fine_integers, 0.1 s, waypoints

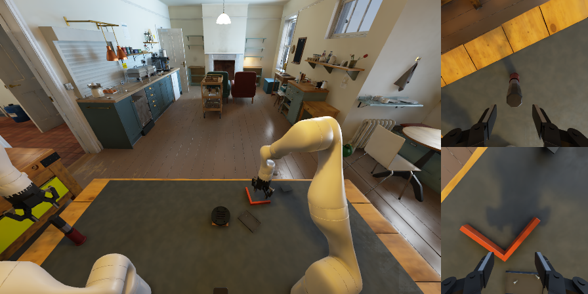R 502 -243 97, -1 1 -100, -70 -71 0, 64. L 271 731 276, 0 0 -100, 91 -42 0, 57. Camera -72 0 843, 82 0 -58, 0 -100 0
50221,-24309,9702,-29049,11851,157,6398,27079,73122,27571,26483,16897,29,5674

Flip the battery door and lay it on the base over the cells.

54682,-33368,9248,-27391,15407,145,6397,27071,73127,27577,26474,16893,39,5675
